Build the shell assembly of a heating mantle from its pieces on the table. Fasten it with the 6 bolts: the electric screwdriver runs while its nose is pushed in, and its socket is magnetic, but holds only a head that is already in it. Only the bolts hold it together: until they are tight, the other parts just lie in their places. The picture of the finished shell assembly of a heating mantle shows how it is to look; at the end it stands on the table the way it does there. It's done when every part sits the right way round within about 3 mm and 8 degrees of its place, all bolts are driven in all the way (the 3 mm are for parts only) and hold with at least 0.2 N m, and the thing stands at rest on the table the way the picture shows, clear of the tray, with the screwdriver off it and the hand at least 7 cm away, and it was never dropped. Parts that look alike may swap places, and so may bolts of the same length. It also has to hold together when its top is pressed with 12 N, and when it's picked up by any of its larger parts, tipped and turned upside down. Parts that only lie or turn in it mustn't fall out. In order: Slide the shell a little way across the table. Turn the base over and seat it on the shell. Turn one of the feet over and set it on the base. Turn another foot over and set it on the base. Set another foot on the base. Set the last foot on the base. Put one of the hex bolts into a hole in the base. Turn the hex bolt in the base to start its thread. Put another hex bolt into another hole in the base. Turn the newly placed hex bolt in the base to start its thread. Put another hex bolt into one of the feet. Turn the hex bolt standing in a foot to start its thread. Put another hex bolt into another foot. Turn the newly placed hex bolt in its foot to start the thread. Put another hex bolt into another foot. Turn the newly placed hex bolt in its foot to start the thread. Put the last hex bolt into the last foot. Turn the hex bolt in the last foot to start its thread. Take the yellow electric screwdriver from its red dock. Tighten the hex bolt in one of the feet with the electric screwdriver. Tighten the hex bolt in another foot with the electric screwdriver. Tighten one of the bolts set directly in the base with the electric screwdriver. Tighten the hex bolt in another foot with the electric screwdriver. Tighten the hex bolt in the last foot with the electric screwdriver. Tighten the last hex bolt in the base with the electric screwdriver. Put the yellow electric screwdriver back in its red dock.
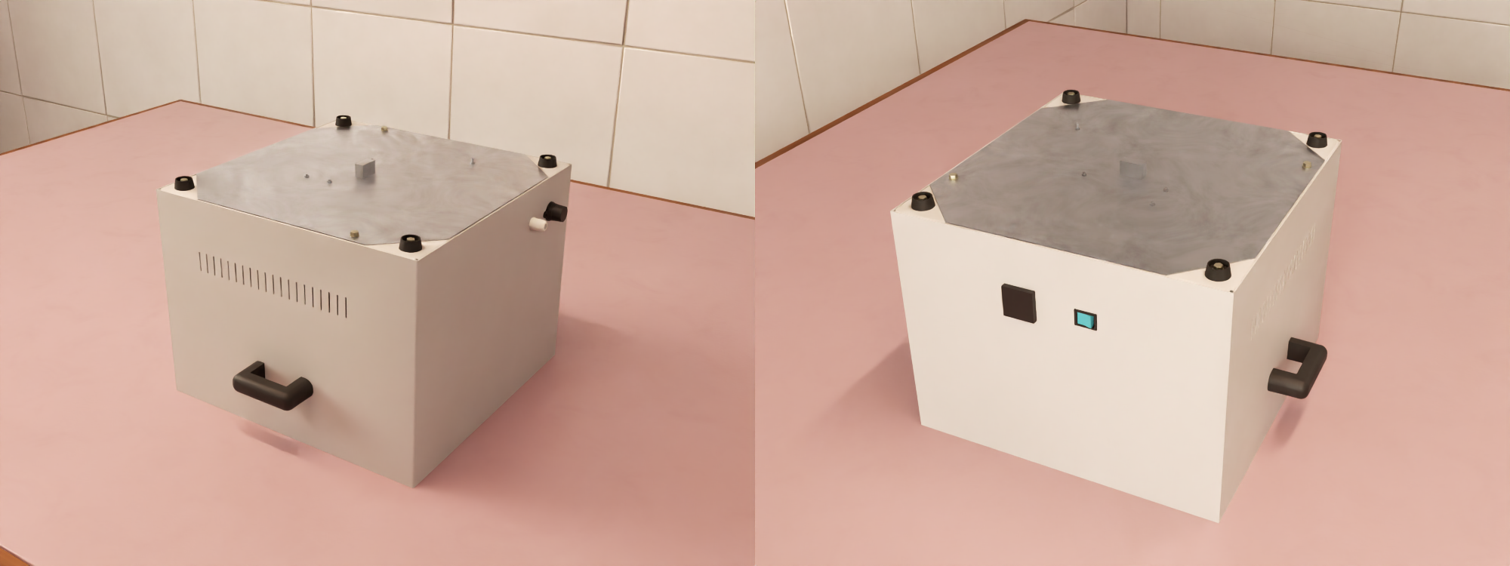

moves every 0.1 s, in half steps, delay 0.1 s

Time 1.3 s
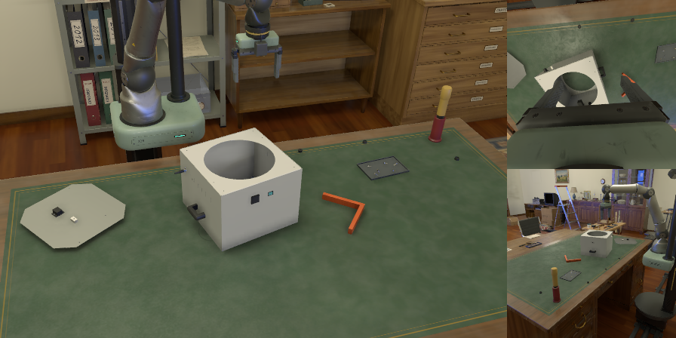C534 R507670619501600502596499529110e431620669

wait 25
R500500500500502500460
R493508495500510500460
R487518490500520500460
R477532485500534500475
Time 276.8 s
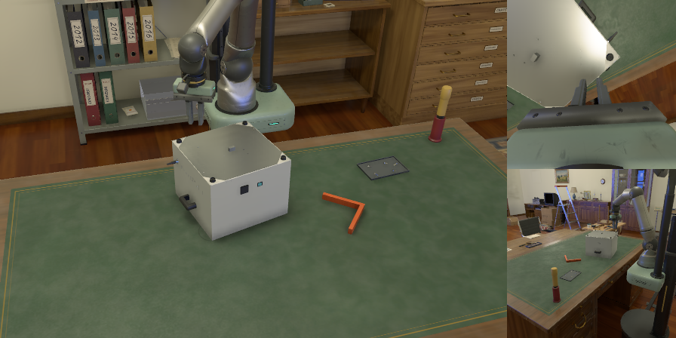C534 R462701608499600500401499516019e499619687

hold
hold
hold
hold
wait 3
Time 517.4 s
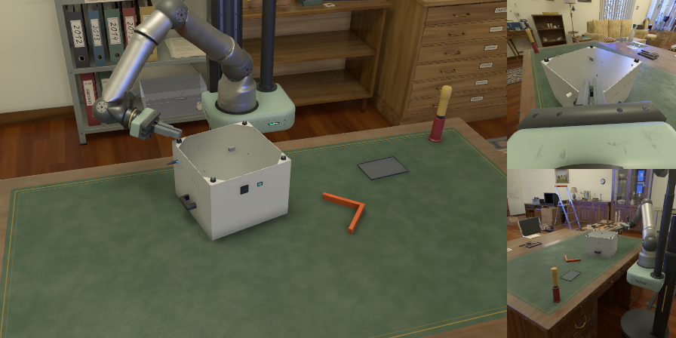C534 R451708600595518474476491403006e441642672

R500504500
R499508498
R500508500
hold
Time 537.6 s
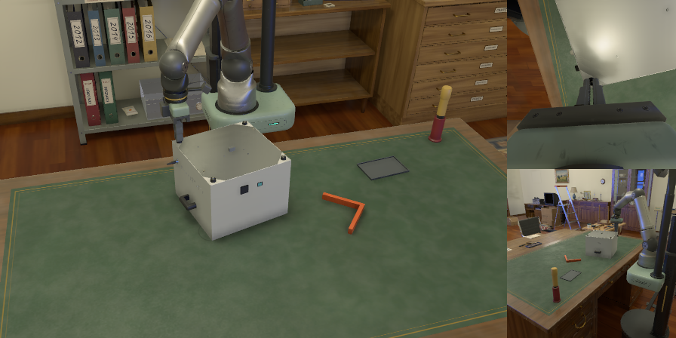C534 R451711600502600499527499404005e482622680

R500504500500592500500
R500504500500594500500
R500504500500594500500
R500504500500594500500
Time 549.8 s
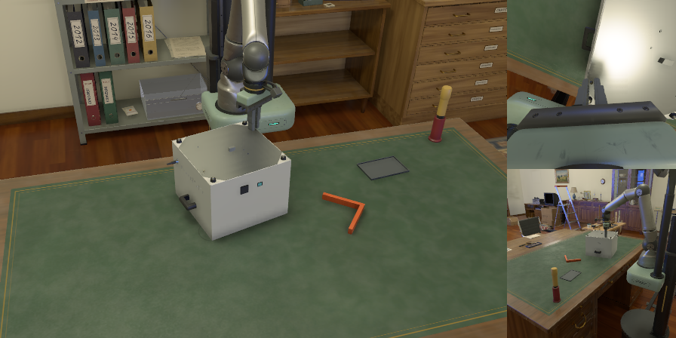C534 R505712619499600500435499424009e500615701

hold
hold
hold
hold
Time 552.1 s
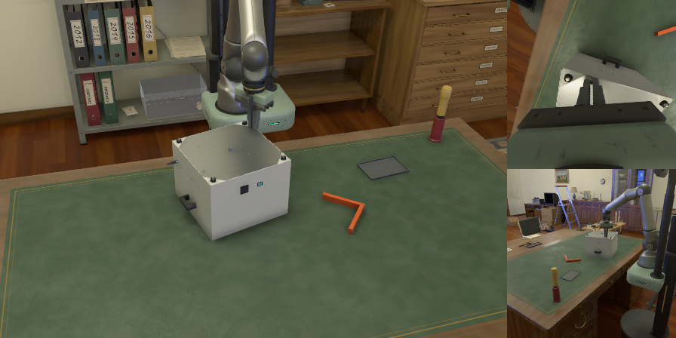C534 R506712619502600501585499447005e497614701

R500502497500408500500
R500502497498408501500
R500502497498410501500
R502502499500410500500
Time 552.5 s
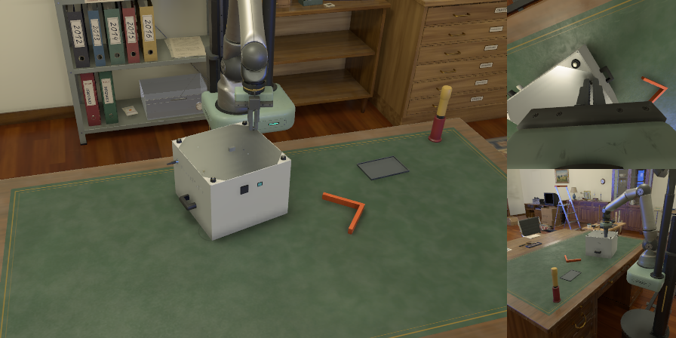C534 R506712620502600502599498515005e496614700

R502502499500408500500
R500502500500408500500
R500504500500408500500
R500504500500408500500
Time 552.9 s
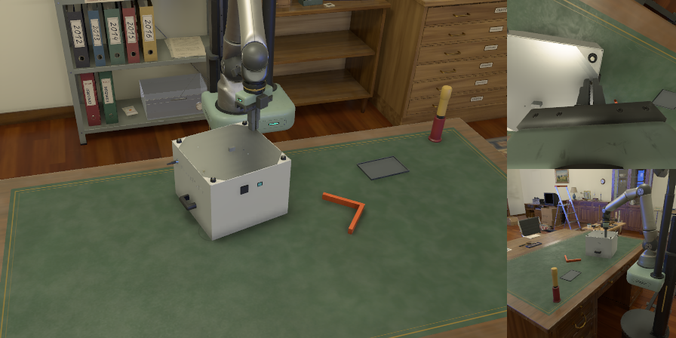C534 R506712620500600502566498575005e495614700

R500504500500410500500
R500504500500410500500
R500504500500408500500
R500504500500408500500
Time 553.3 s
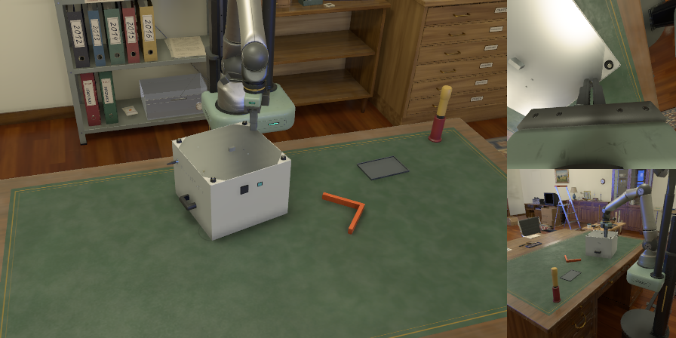C534 R505712620499600502501498600005e495614700

R500504500500408500500
R500504500500408500500
R499504498500408500500
R499504498500408500500
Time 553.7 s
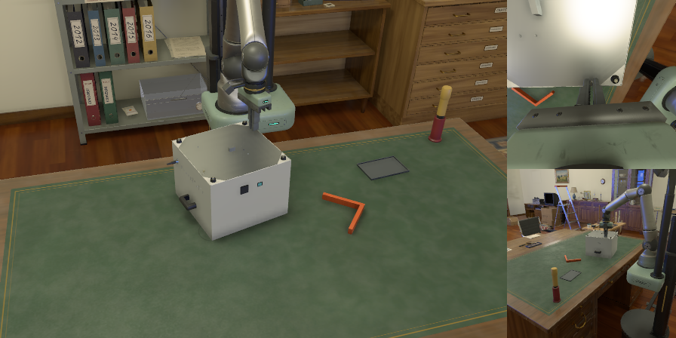C534 R505712620499600501436498577005e494614700

R499504498499410498500
R499504498499434498500
R499504498498502501500
R499504498498564501500
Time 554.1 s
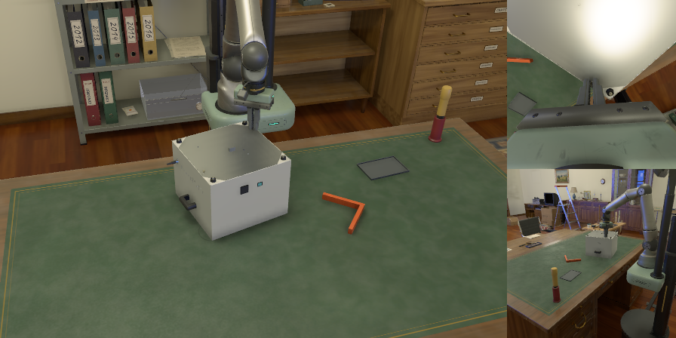C534 R505712620500600500403500524005e493614700

R499504498500588500500
R499504498500592500500
R499504498500594500500
R499504498500594500500
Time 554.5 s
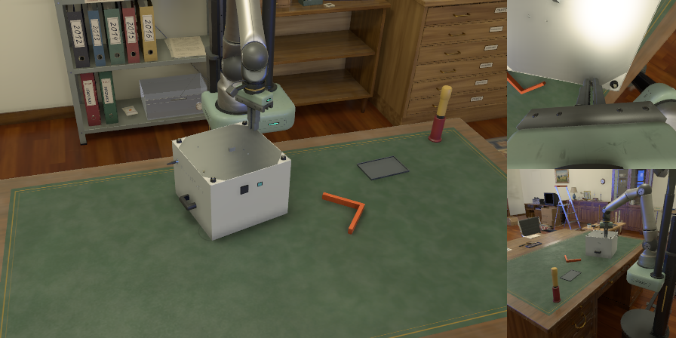C534 R505712620499600501431499572005e494614700

R499504498501594502500
R499502498501594502500
R500502500500594500500
R500504500498592501500
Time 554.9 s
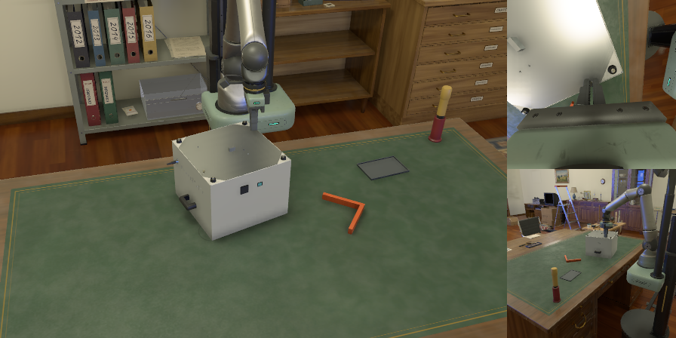C534 R505712620499600502494498600005e494614700

R500502500498592501500
R500502500500592500500
R500502500502594499500
R500502500502592499500
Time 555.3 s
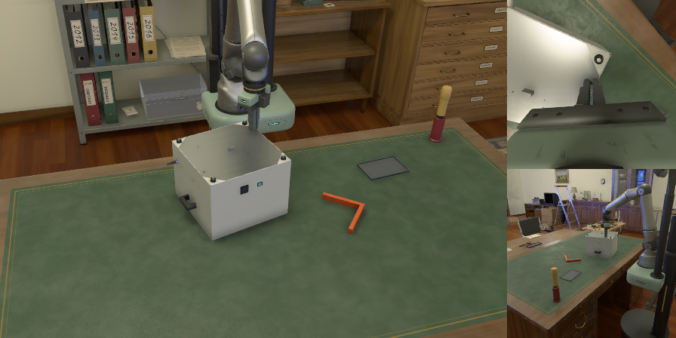C534 R506712620500600501560499580005e495614701

R500502500500592500500
R500502500500592500500
R500502500500592500500
R500502500500592500500
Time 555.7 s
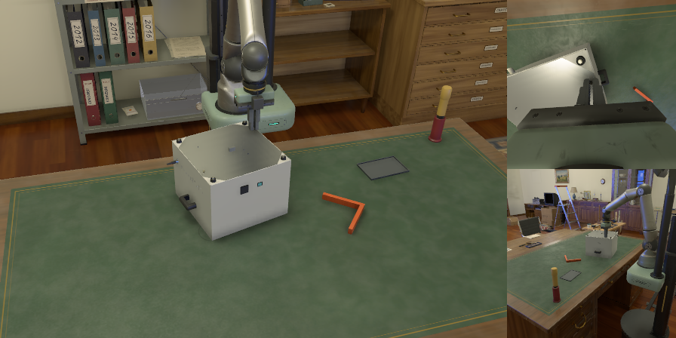C534 R506712620501600501598498522005e495614700

R500502500500592500500
R500502500500590500500
R500502500500590500500
R500502500500592500500
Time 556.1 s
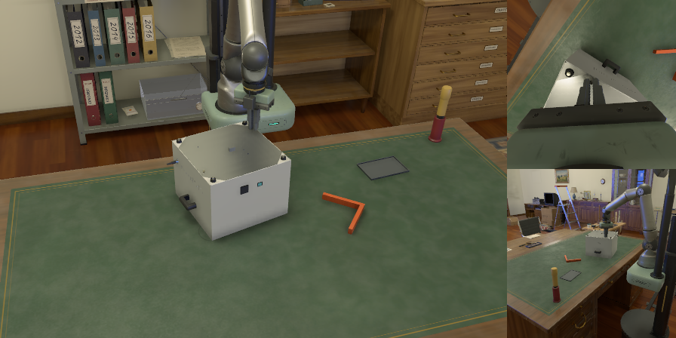C534 R506712619502600501589499454005e496614701

R500502500500592500500
R500502500500590500500
R500502500500592500500
R500502500500592500500
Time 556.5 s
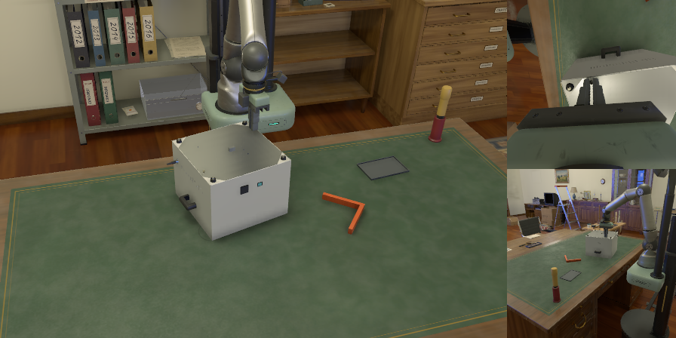C534 R505712619502600500530499405005e497614701

R500502500500590500500
R500502500500590500500
R500502500500592500500
R499502498500592500500
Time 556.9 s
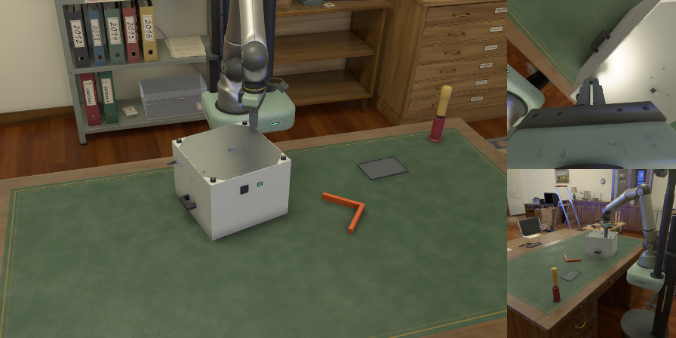C534 R505712619501600499470500405005e498614701

R499502498500590500500
R500502500500590500500
R500502500498580501500
R500502500498544501500
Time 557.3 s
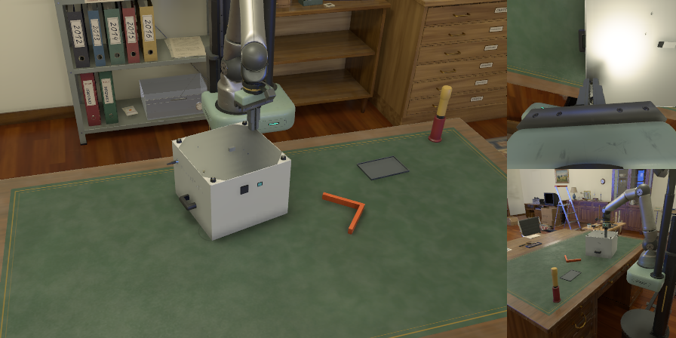C534 R505712620500600499415500447005e498614701

R500502500500514500500
hold
hold
hold
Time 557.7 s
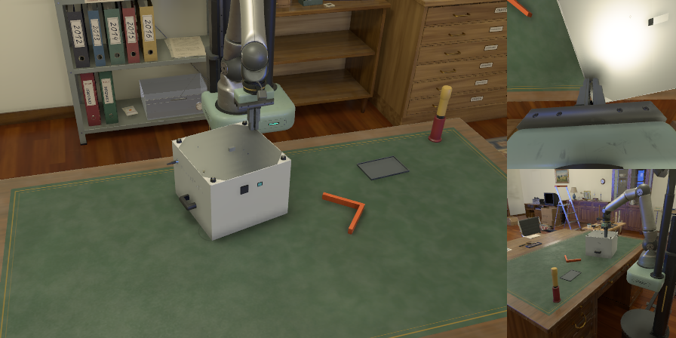C534 R505712620500600499406500465005e499614701

R500502500500498500490
R500498500
R500494500
hold
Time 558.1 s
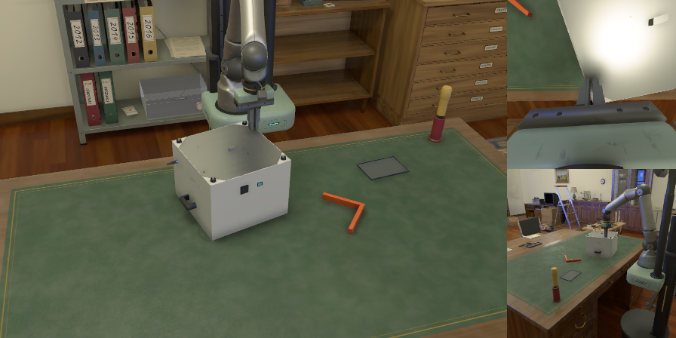C534 R505712620500600499406500465005e498614701

hold
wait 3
R500494500500500500514
hold
R500498500
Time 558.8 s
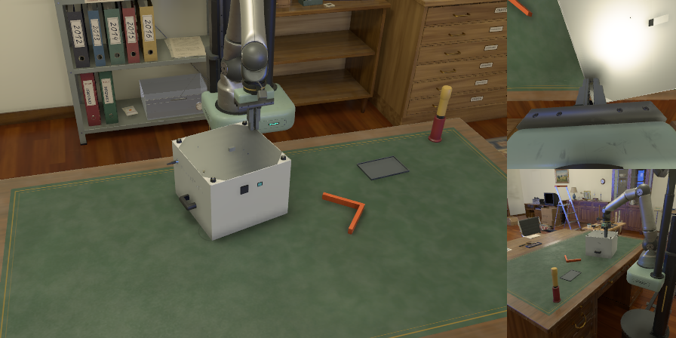C534 R505712620500600499406500465019e498614701

hold
R500500500
R500490500
R500478500
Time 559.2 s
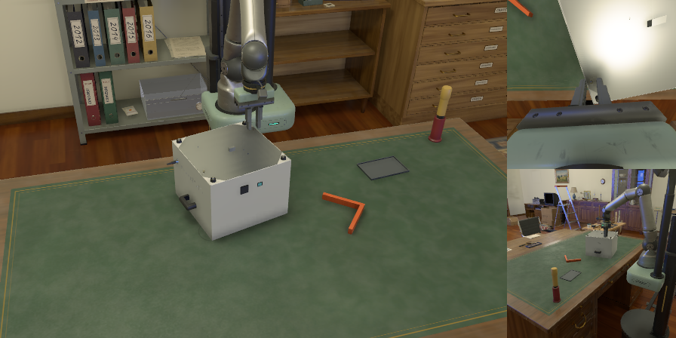C534 R505711619500600499406500465019e498614701

R501474502
R500474500
R500484500
hold
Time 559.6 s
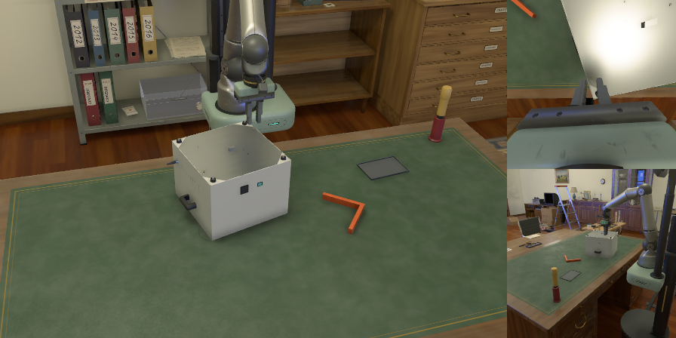C534 R505706619500600499406499465019e497614703

R500500500
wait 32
R500498500
R500490500e494488499
R500476500e494476499
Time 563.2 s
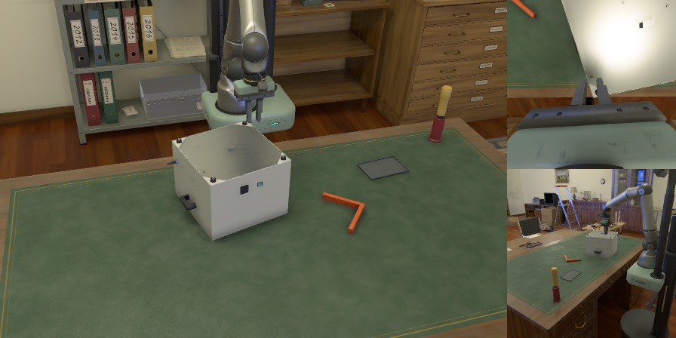C534 R505705620500600499406500465019e497614703

R500466500e499464498
R501456502e500454500
R500448500e500444500
R500440500e500436497
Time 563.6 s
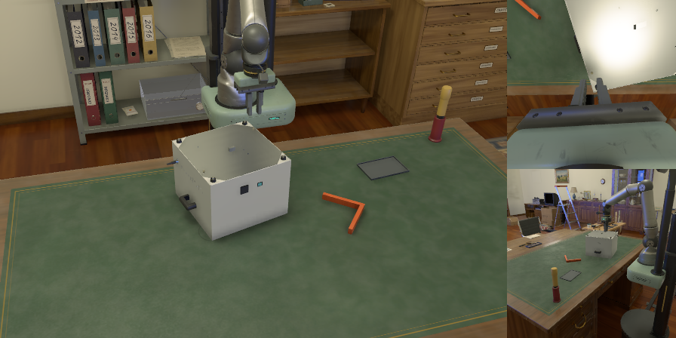C534 R505696620500600499406500465019e496604704

R500436500e502428496
R500432500e502418493
R500432500e502408490
R500436500e503400487
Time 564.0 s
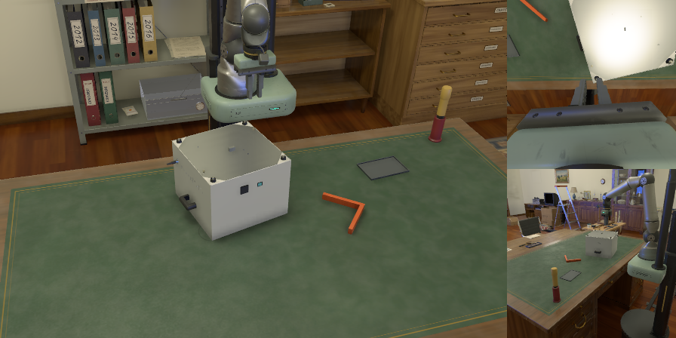C534 R505683620500600499406500465019e496596705

R498440501e504396486
R498448501e504394483
R500456500e505398481
R500466500e505406481
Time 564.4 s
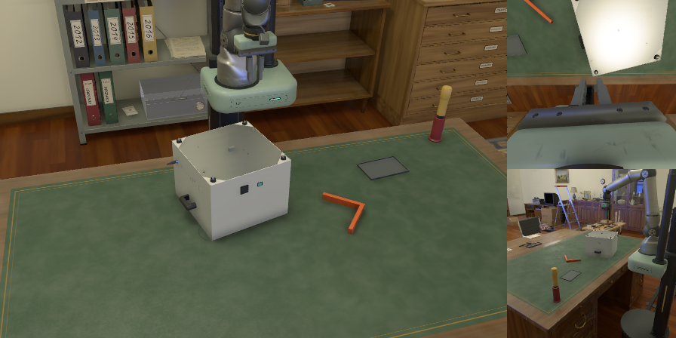C534 R505670620500600499406500465019e496586706

R501478502e506418482
Re504438483
Re504456486
hold
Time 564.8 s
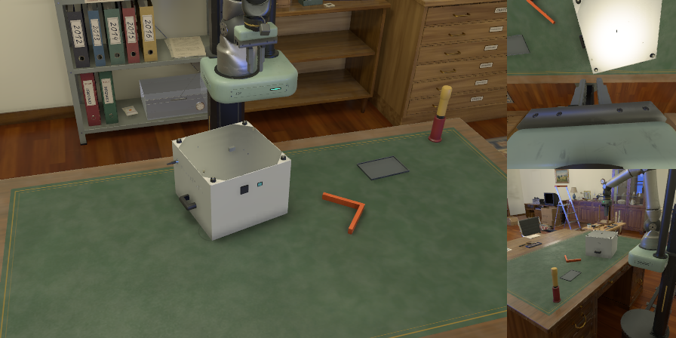C534 R505665620500600499406500465019e496576704

hold
hold
hold
hold
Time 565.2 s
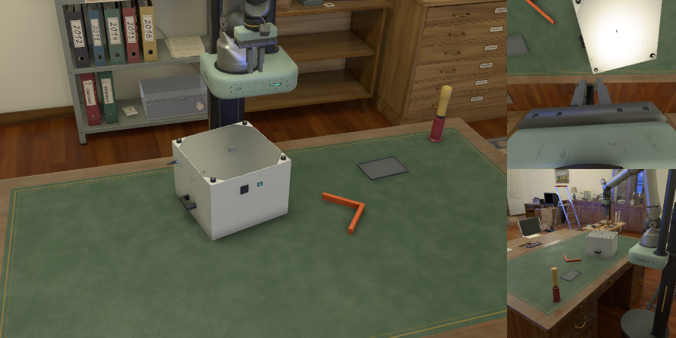C534 R505665620500600499406500465019e496573703

B500506500
B500517500
B500526500
B500525500
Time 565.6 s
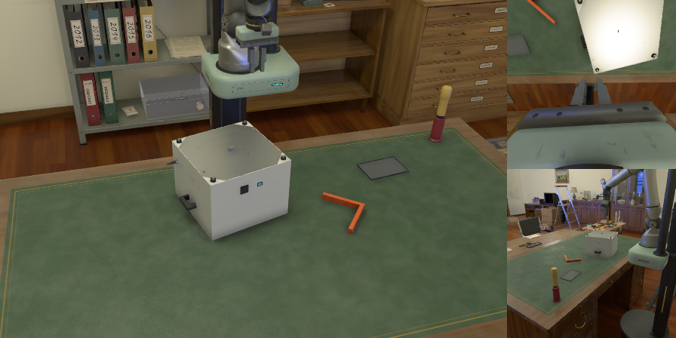C534 R507665620500600499406500465019e499573704

B500514500
hold
hold
hold
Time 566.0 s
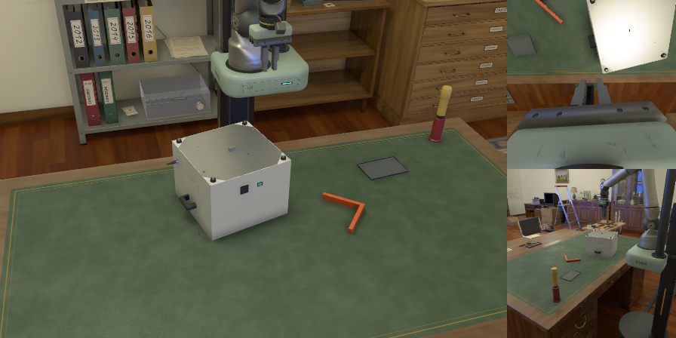C534 R515665623500600499406499465019e506573706

hold
hold
hold
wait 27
R507502502499498498540
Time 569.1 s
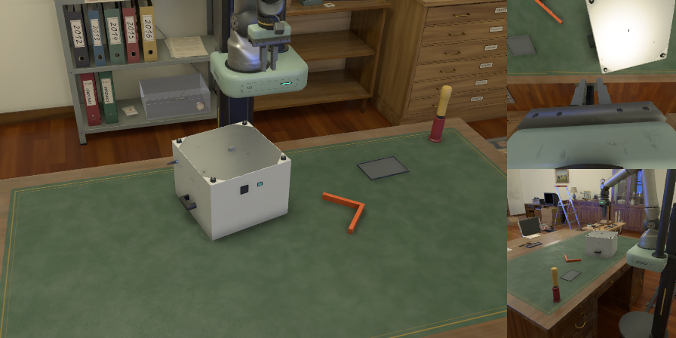C534 R514665623500600499406500465019e506573706

R522506505496490498540
R543512508493482498540
R567520515489472496514
R585524521485464492500
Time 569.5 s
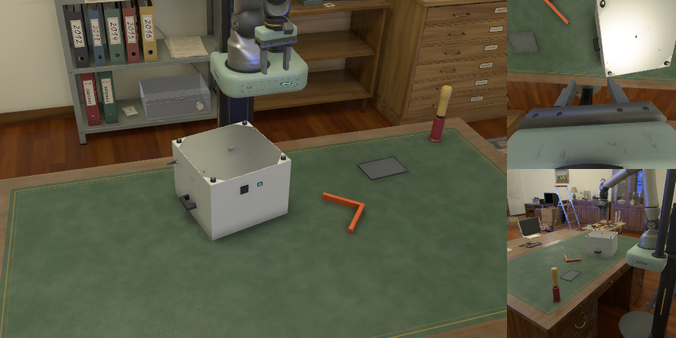C534 R521667624502600495410499455062e506573708

R596522524484458487500
R600522526483456486500
R601524528484458484500
R599524532486458483500
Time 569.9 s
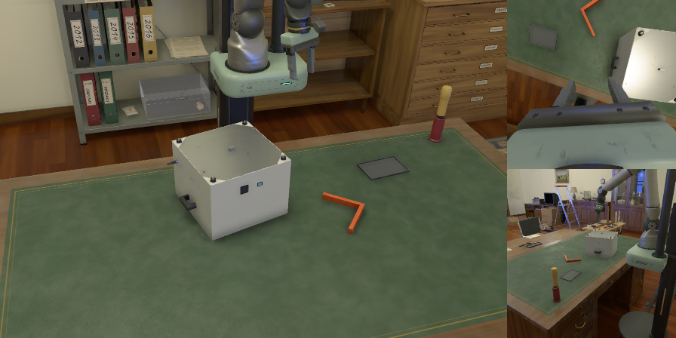C534 R542672629514598485429499430062e506572712

R595524533487456482500
R595522533487458482500
R595520533489460481500
R595520536492462481500
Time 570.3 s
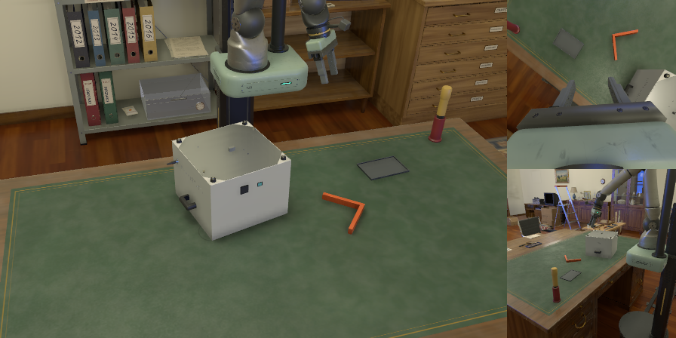C534 R567678637534593483458499409062e509573711

R592520535496464483500
R593520537497466484500
R593520537497468484500
R596518540497472487500
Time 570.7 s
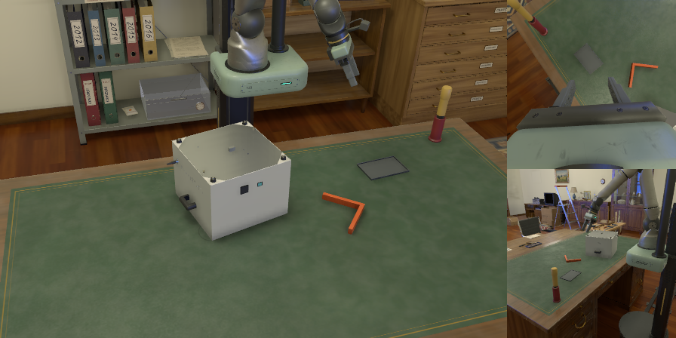C534 R585682644546588490481499402062e514574707

R599518540499476490500
R598518543501480494500
R598516543500484497500
R595516546502488499500
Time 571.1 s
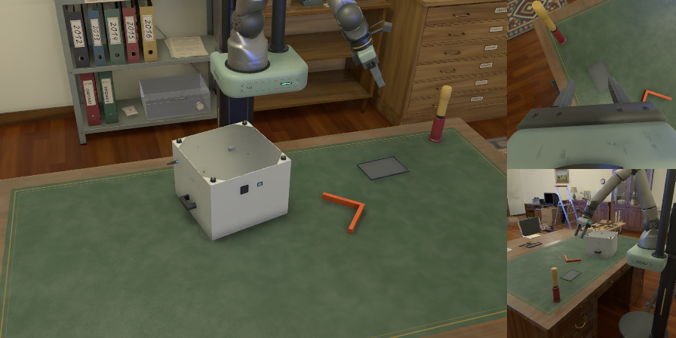C534 R606686653552585498498499400062e523577700

R591518544500490503500
R590516545499496506500
R589516548499500508500
R587518548499504514500
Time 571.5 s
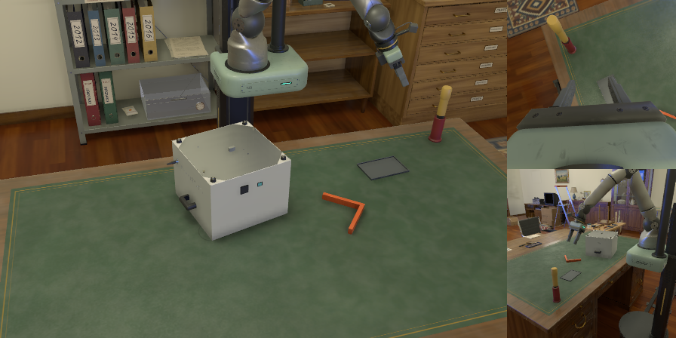C534 R627690663549587501504500400062e536582699

R585518546500508518500
R582520546501512520500
R580522543499516521500
R581526542500518526500
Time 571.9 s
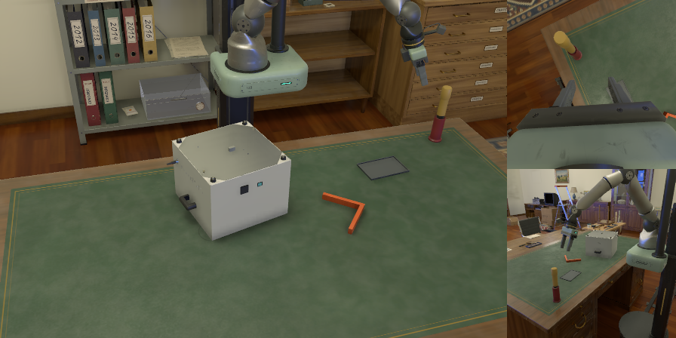C534 R648695674534594498495500400062e559594710

R584530545503522529500
R580530543503524529500
R573526541503524529500
R561522533505524525500e577622524
